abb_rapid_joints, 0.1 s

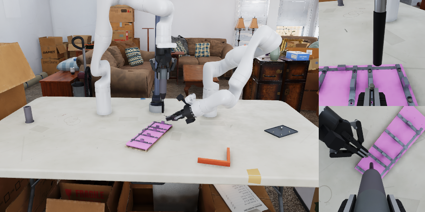R joints 40 23 -23 79 9 80 -47, 320 49 308, -1 -1 -100, 29 -96 0, 38. L joints -27 62 -38 114 -32 45 142, 346 90 89, -38 -80 -46, -91 42 1, 2. Camera 1581 92 585, -94 -4 -33, -5 100 0
T_ROB_R: MoveAbsJ [40.5,23.3,-22.7,79.0,8.6,79.8,-46.5], vmax, fine, tool0;
T_ROB_R: g_MoveTo 38.0;
T_ROB_L: MoveAbsJ [-27.2,62.0,-38.3,114.0,-31.9,45.3,141.7], vmax, fine, tool0;
T_ROB_L: g_MoveTo 1.9;

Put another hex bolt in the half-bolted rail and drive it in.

T_ROB_R: MoveAbsJ [40.5,23.2,-22.7,78.8,8.6,80.1,-46.5], vmax, fine, tool0;
T_ROB_R: g_MoveTo 28.1;
T_ROB_L: MoveAbsJ [-26.2,62.7,-39.7,115.2,-33.1,42.6,142.1], vmax, fine, tool0;
T_ROB_L: g_MoveTo 0.6;
